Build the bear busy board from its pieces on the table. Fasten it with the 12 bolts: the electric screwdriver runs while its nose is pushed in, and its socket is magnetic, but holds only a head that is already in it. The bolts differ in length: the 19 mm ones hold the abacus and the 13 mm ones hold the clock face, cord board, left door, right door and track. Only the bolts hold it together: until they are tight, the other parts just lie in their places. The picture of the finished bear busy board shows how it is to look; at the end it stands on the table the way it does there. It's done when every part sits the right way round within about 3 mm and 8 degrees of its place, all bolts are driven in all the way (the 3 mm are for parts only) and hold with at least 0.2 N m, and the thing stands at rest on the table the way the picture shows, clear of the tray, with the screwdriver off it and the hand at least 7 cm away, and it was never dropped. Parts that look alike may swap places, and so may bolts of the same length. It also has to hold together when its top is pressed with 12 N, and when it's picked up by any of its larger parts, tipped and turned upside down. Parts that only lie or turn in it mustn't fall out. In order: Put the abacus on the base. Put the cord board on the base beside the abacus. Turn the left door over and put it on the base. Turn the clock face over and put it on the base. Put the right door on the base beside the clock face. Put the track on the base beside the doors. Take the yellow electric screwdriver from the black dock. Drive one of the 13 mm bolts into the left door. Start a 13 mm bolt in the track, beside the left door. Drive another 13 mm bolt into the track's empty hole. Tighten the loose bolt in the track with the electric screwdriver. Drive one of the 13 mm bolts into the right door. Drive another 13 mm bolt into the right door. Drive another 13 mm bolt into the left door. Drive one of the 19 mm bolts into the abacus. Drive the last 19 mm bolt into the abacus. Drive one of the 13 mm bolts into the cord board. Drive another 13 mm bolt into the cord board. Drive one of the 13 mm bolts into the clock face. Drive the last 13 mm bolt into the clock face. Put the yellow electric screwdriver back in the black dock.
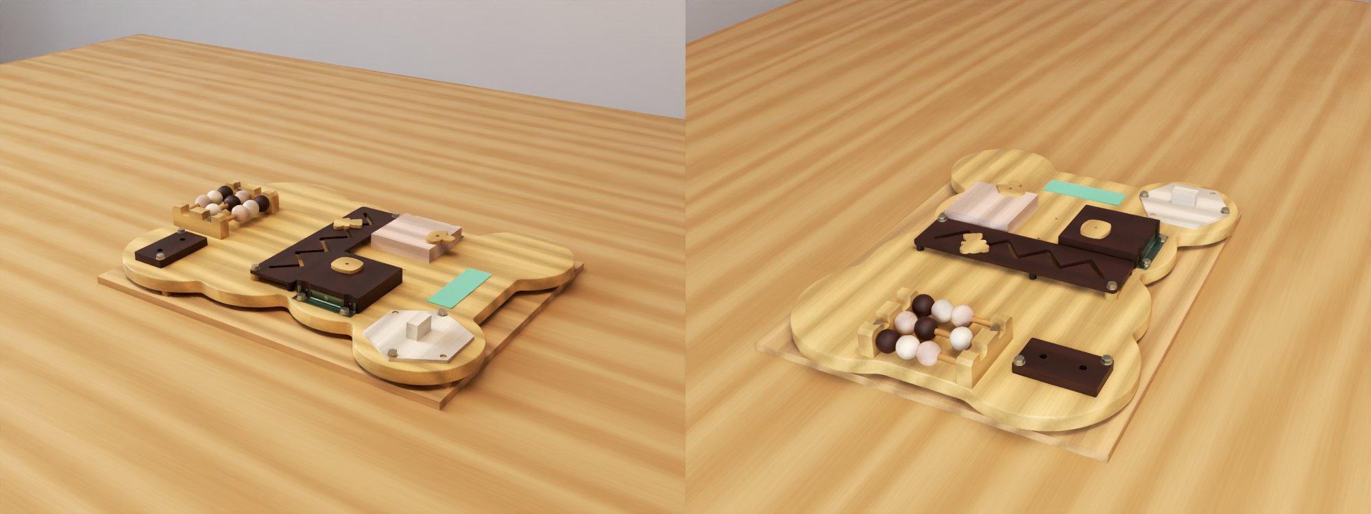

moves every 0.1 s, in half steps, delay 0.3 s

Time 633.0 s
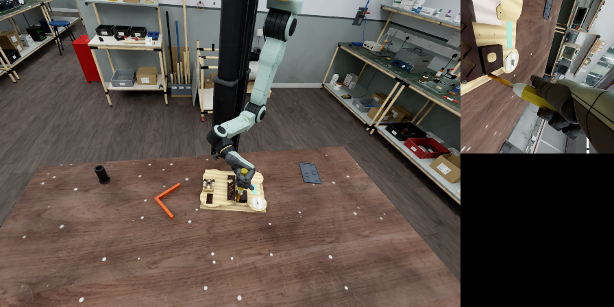C542 R522668371495538407600510499000t580614595i528541585m507539569r484537560e543649492

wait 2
R500502500
R500504500
R500504500
hold
R502502499
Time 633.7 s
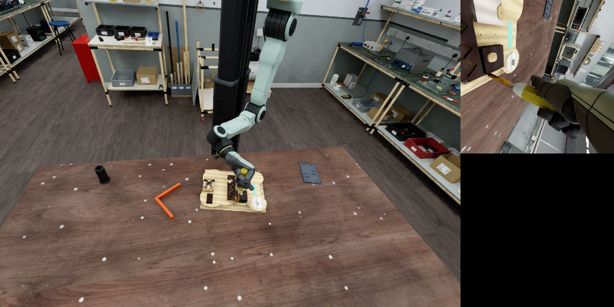C542 R522669371495537407600510499000t580614595i528541585m507539569r484537560e543649492

R501504497
R499508498
R501510497
R501510497
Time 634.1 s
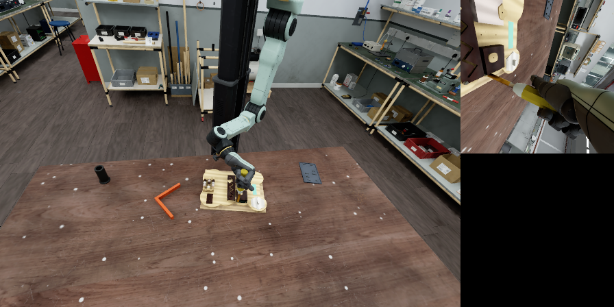C542 R523669370495538408600510499000t580614595i528541585m506539569r484537560e543649492

R501510497
hold
hold
R499508498
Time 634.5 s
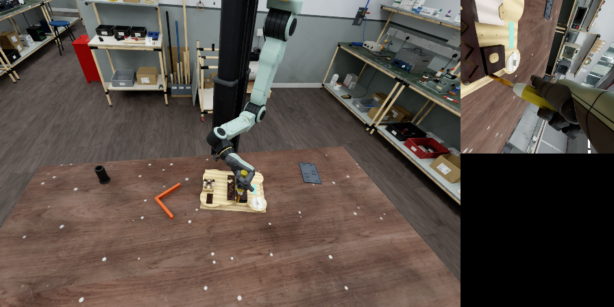C542 R523670370495539408600510499000t580614595i528540585m506539569r484537560e543649491

hold
R500508500
hold
R500508500
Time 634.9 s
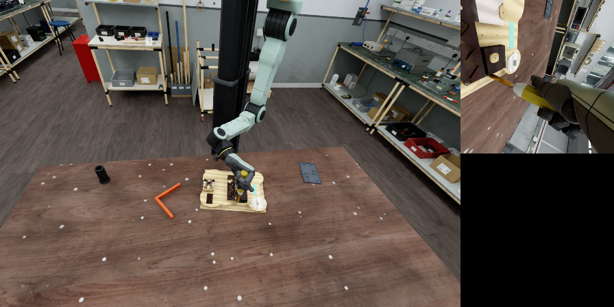C542 R523671370495539408600510499000t580614595i528540585m506539569r484537560e543649491

hold
hold
hold
hold
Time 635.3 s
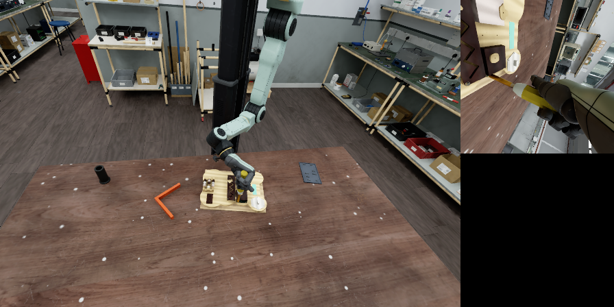C542 R523671370495539408600510499000t580614595i528540585m506539569r484537560e543649491

R499508498
hold
hold
R500508500
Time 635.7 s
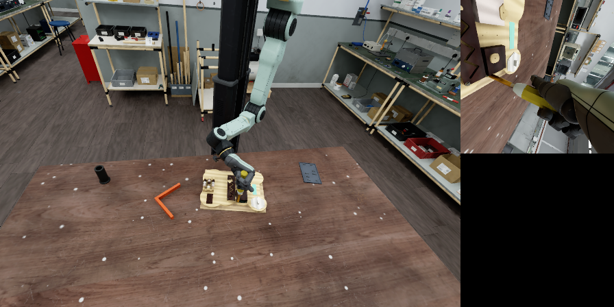C542 R523671370495539408600510499000t580614595i528540585m506539569r484537560e543649491

hold
hold
hold
R502508499
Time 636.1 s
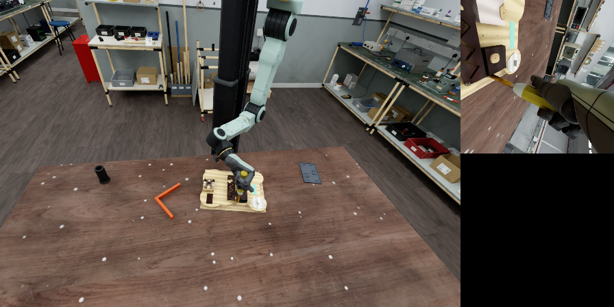C542 R523671370495539408600510499000t580614595i528541585m506539569r484537560e543649491

hold
hold
hold
hold
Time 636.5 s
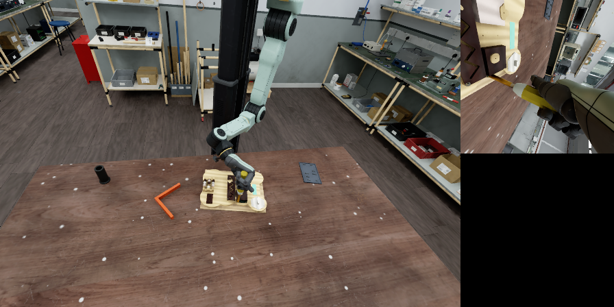C542 R523671370495539408600510499000t580614595i528540585m506539569r484537560e543649491

R499508498
hold
hold
R500508500
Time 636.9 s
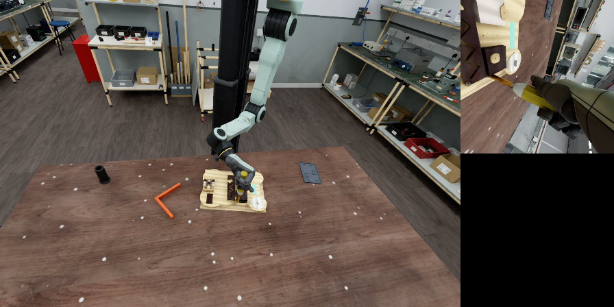C542 R523671370495539408600510499000t580614595i528540585m506539569r484537560e543649491

hold
hold
hold
R500508500
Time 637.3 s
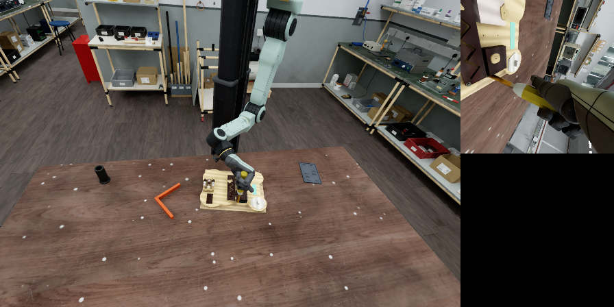C542 R523671370495539408600510499000t580614595i528540585m506539569r484537560e543649491

hold
hold
R500508500
hold
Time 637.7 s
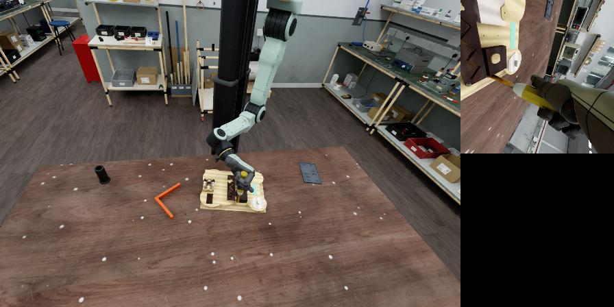C542 R523672370495539408600510499000t580614595i528540585m506539569r484537560e543649491

hold
R500508500
hold
hold
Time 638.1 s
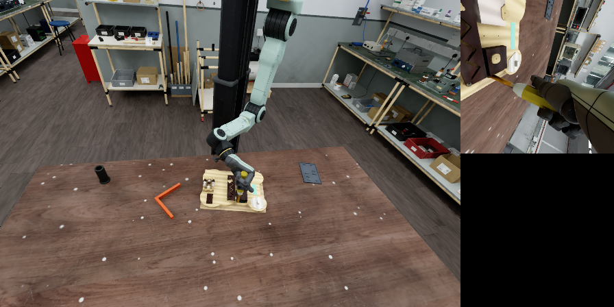C542 R523672370495539408600510499000t580614595i528540585m506539569r484537560e543649491

R500508500
hold
hold
R499508498498500501500
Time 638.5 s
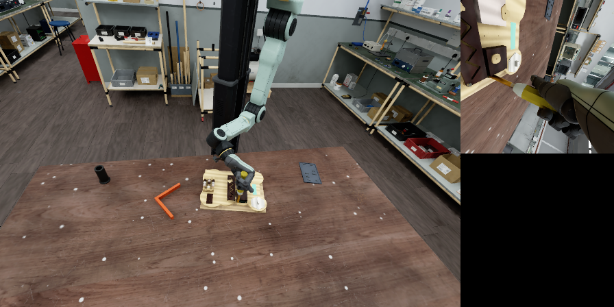C542 R523672370495539408600510499000t580614595i528540585m506539569r484537560e543649491

hold
hold
R500508500
hold
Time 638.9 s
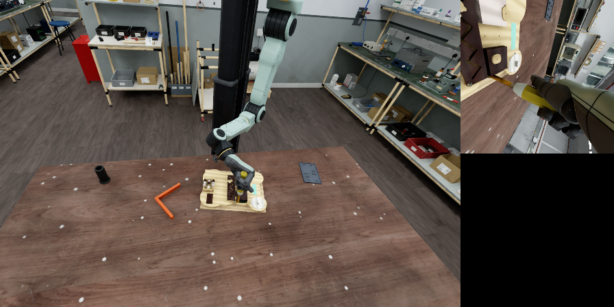C542 R523672370496540408600510500000t580614595i528541585m506539569r484537560e543649491

hold
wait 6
R501504502496496500500
R504498503496492500500
R506498503498490501500
